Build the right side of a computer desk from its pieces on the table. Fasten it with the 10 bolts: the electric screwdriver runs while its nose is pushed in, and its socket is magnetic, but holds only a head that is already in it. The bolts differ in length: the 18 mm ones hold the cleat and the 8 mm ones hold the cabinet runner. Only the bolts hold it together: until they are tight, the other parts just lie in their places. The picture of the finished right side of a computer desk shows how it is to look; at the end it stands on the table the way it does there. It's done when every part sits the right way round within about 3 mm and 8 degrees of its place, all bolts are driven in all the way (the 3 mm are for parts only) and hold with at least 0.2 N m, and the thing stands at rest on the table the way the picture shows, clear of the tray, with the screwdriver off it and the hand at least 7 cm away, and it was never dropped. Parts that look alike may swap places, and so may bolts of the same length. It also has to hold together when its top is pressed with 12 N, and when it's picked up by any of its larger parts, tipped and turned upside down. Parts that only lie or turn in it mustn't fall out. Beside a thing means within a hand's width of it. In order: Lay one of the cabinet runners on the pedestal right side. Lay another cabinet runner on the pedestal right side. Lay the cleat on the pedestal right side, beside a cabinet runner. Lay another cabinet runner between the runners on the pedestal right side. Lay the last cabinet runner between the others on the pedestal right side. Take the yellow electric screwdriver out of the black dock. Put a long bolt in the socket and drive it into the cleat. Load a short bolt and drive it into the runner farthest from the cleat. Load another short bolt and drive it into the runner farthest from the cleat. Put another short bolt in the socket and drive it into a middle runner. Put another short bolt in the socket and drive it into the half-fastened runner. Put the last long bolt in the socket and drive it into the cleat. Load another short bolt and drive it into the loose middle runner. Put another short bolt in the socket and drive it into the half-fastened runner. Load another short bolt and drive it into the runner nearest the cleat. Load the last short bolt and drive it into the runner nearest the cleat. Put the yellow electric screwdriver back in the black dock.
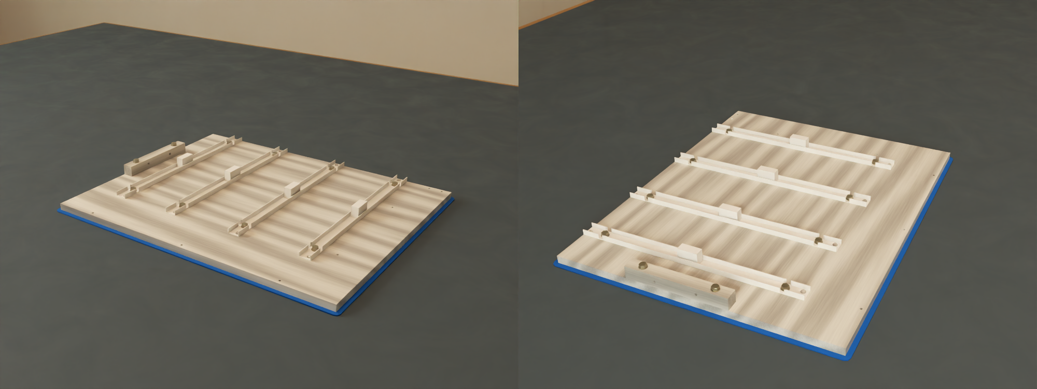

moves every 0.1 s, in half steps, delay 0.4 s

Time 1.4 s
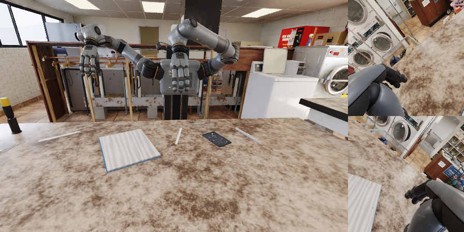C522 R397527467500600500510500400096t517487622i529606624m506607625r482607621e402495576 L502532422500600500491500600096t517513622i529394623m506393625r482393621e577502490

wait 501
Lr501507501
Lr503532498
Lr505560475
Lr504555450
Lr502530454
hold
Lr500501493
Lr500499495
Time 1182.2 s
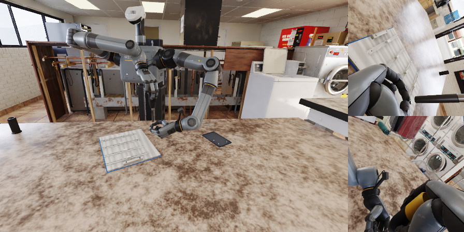C522 R472552451505600498551496414027t517527623i526570625m506570624r486542556e371488488 L473593451424500565556449565000t518461607i524449609m506456570r487460562e554519489

Ri500483495m499484494
Rt503533487i500483495m499484494
Ri500483495m499484494
R498500504t504533487i500483495m499484494
R499504506i500483495m499483493
R499508506i500483495m499483493
R500506504i500483495m499483493
R499504502i500483495m499483493
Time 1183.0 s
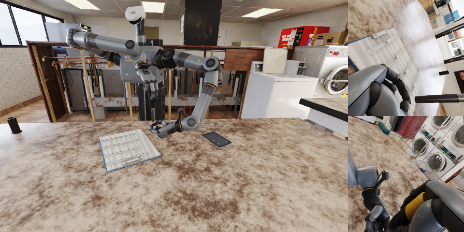C522 R472552451505600498551496414027t516527623i526570625m506570624r486542556e371488488 L473593451424500565556449565000t518461607i524449609m506456570r487460562e554519489

R500502500i500483495m499483493
R500502500i500483495m499483493
Ri500483495m499483493
R499498502500496500500t505533487i500483495m499483493
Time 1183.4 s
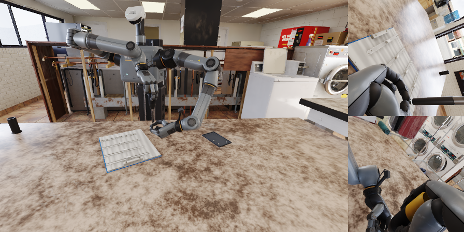C522 R472554452505600498551496414027t516527623i526570625m506570624r486542556e371488488 L473593451424500565556449565000t518461607i524449609m506456570r487460562e554519489

R500498504500490500500i500483495m499483493 L499498502
R497496505500486500500i500483495m499483493
R495496502500486500500i500483495m499483493
R496498498500490500500i500483495m499483493
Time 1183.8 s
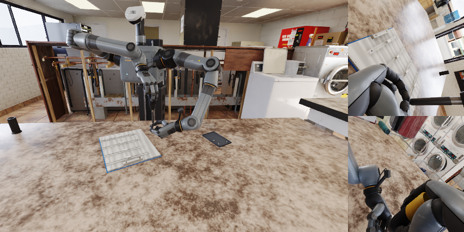C522 R472555452505600498552496415027t516527623i526570625m506570624r486542556e371489488 L473593451424500565556449565000t517461607i524449609m506456570r487460562e554519489

R502498496500494500500i500483495m499483493
R504496500i500483495m499483493
R503496504500502500500t505533487i500483495m499483493
R498498504498506499500i500483495m499483493
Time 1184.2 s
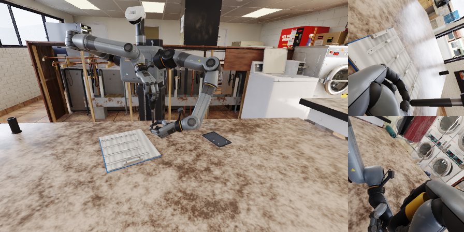C522 R472555452505600498560496420027t516527623i526570625m506570624r486542556e369490488 L473593451424500565556449565000t518461607i524449609m506456570r487460562e554519489

R495500502498508499500i500483495m499484493
R496498498500512500500i500483495m499484493
R504496497500514500500i500483495m499484494
R505496503500516500500i500483495m499484494
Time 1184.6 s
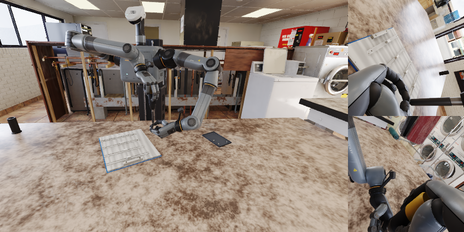C522 R472555452505600499561496421027t517527623i526570625m506570624r486542556e369490488 L473593451424500565556449565000t518461607i524449609m506456570r487460562e554519489

R501498507500516500500i500483495m499484494
R497498505500514500500i500483495m499484493
R496498498500512500500i500483495m499484493
R500498496499510502500i500483495m499484494
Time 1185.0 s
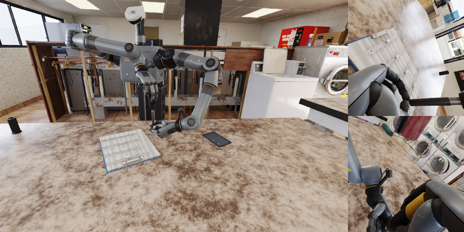C522 R472555452505600498552495415027t517527623i526570625m506570624r486542556e371488488 L473593451424500565556449565000t518461607i524449609m506456570r487460562e554519489

R504498500499508502500i500483495m499484494
Ri500483495m499484494
R498498504500498500500i500483495m499484493
R495498502500494500500i500483495m499484493
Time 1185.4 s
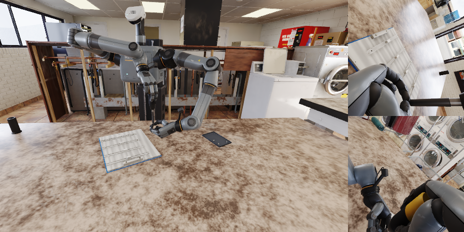C522 R472555452505600497543496410027t517527623i526570625m506570624r486542556e373487488 L473593451424500565556449565000t518461607i524449609m506456570r487460562e554519489

R496498498498492499500i500483495m499484494
R499498497498488499500i500483495m499484494
R502498501500484500500i500483495m499484494
R501498503500488500500i500483495m499484493
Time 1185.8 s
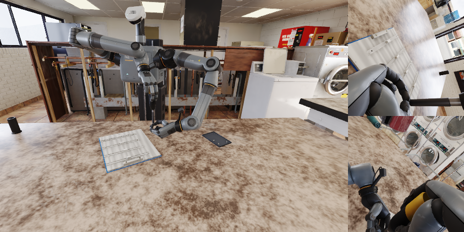C522 R473555452504600497542496409027t517527623i526570625m506570624r486542556e374487488 L473593451424500565556449565000t518461607i524449609m506456570r487460562e554519489

Ri500483495m499484493
R499496502i500483495m499484493
R499492502i500483495m499484494
R500488500i500483495m499484494
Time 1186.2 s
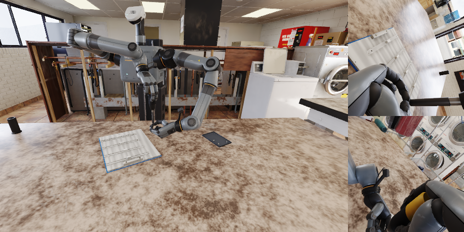C522 R473555452505600497550495413027t517527623i526570625m506570624r486542556e372488488 L473593451424500565556449565000t518461607i524449609m506456570r487460562e554519489

R500486500i500483495m499484494
R498486499i500483495m499484494 Lt500498499
R499486497i500483495m499484494
R500488496i500483495m499484494
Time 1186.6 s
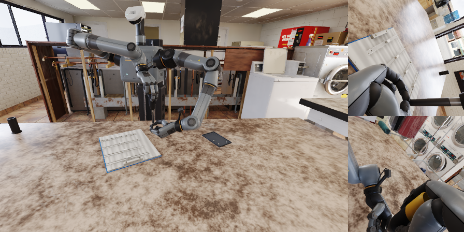C522 R472555452505600497551495414027t517527623i526570625m506570624r486542556e371488488 L473593451424500565556449565000t518461607i524449609m506456570r487460562e554519489

R500492496i500483495m499484494 L500500500
Ri500483495m499484494
Ri500483495m499484494
Ri500483495m499484494
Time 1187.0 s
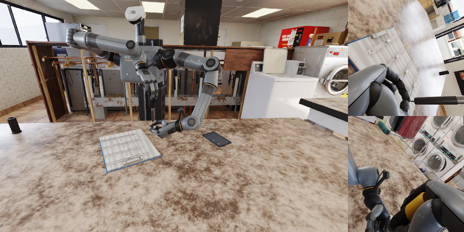C522 R472552451505600497551495414027t517527623i526570625m506570624r486542556e371487488 L473593451424500565556449565000t518460607i524450609m506456570r487460562e554519489

Ri500483495m499484494
Ri500483495m499484494
Ri500483495m499484493
Ri500483495m499484494
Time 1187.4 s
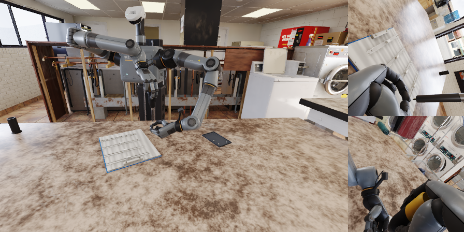C522 R472552451505600497551495414027t517527623i526570625m506570624r486542556e371487488 L473593451424500565556449565000t518460607i524450609m506456570r487460562e554519489

Ri500483495m499484494
Ri500483495m499484494
Ri500483495m499484494
Ri500483495m499484494
Ri500483495m499484494
Ri500483495m499484494
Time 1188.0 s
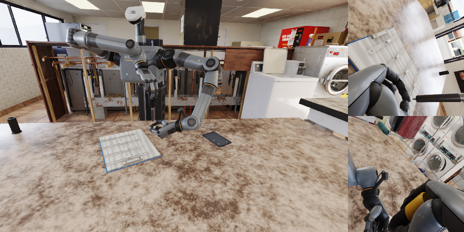C522 R472552451505600497551495414027t517527623i526570625m506570624r486542556e371487488 L473593451424500565556449565000t518460607i524450609m506456570r487460562e554519489

Ri500483495m499484494
Ri500483495m499484494
Ri500483495m499484494
Ri500483495m499484494
Ri500483495m499484494
Ri500483495m499484494
Ri500483495m499484494
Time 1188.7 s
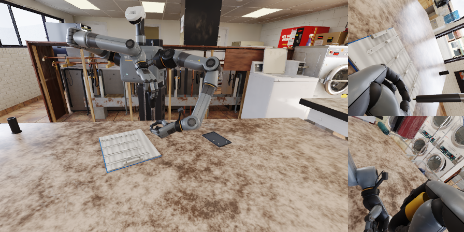C522 R472552451505600497551495414027t517527623i526570625m506570624r486542556e371487488 L473593451424500565556449565000t518460607i524450609m506456570r487460562e554519489

Ri500483495m499484494
Ri500483495m499484494
Ri500483495m499484494
Ri500483495m499484494
Ri500483495m499484494
Ri500483495m499484494
Ri500483495m499484494
Ri500483495m499484494
Ri500483495m499484494
Ri500483495m499484494
Ri500483495m499484494
Ri500483495m499484494
Ri500483495m499484494
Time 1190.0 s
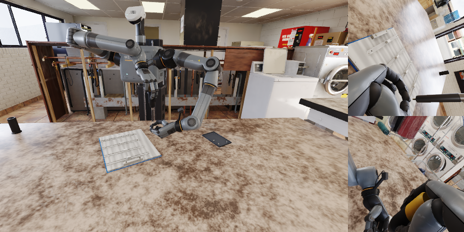C522 R472552451505600497551495414027t517527623i526570625m506570624r486542556e371487488 L473593451424500565556449565000t518460607i524450609m506456570r487460562e554519489

Ri500483495m499484494
Ri500483495m499484494
Ri500483495m499484494
Ri500483495m499484494
Ri500483495m499484494
Ri500483495m499484494
Ri500483495m499484494
Ri500483495m499484494
Ri500483495m499484494
Ri500483495m499484494
Ri500483495m499484494
Ri500483495m499484494
Ri500483495m499484494
Ri500483495m499484494
Ri500483495m499484494
Ri500483495m499484494
Ri500483495m499484494
Ri500483495m499484494
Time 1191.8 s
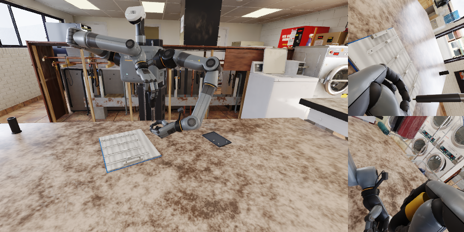C522 R472552451505600497551495414027t517527623i526570625m506570624r486542556e371487488 L473593451424500565556449565000t518460607i524450609m506456570r487460562e554519489

Ri500483495m499484494
Ri500483495m499484494
Ri500483495m499484494
Ri500483495m499484494
Ri500483495m499484494
Ri500483495m499484494
Ri500483495m499484494
Ri500483495m499484494
Ri500483495m499484494
Ri500483495m499484494
Ri500483495m499484494
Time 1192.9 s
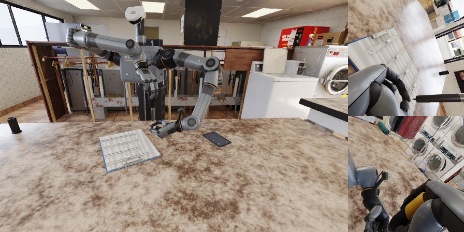C522 R472552451505600497551495414027t517527623i526570625m506570624r486542556e371487488 L473593451424500565556449565000t518460607i524450609m506456570r487460562e554519489

Ri500483495m499484494
Ri500483495m499484494
Ri500483495m499484494
Ri500483495m499484494
Ri500483495m499484494
Ri500483495m499484494
Ri500483495m499484494
Ri500483495m499484494
Ri500483495m499484494
Ri500483495m499484494
Ri500483495m499484494
Ri500483495m499484494
Ri500483495m499484494
Ri500483495m499484494
Ri500483495m499484494
Ri500483495m499484494
Ri500483495m499484494
Ri500483495m499484494
Ri500483495m499484494
Ri500483495m499484494
Ri500483495m499484494
Ri500483495m499484494
Ri500483495m499484494
Ri500483495m499484494
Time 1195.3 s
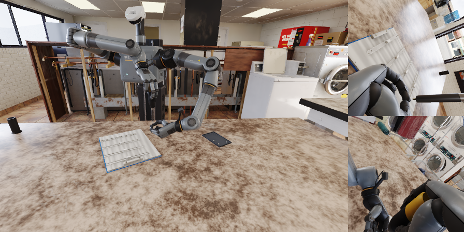C522 R472552451505600497551495414027t517527623i526570625m506570624r486542556e371487488 L473593451424500565556449565000t518460607i524450609m506456570r487460562e554519489

Ri500483495m499484494
Ri500483495m499484494
Ri500483495m499484494
Ri500483495m499484494
Ri500483495m499484494
Ri500483495m499484494
Ri500483495m499484494
Ri500483495m499484494
Ri500483495m499484494
Ri500483495m499484494
Ri500483495m499484494
Ri500483495m499484494
Ri500483495m499484494
Ri500483495m499484494
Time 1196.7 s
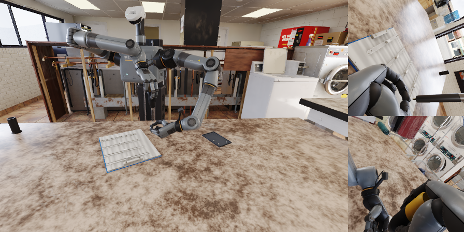C522 R472552451505600497551495414027t517527623i526570625m506570624r486542556e371487488 L473593451424500565556449565000t518460607i524450609m506456570r487460562e554519489

Ri500483495m499484494
Ri500483495m499484494
Ri500483495m499484494
Ri500483495m499484494
Ri500483495m499484494
Ri500483495m499484494
Ri500483495m499484494
Ri500483495m499484494
Ri500483495m499484494
Ri500483495m499484494
Ri500483495m499484494
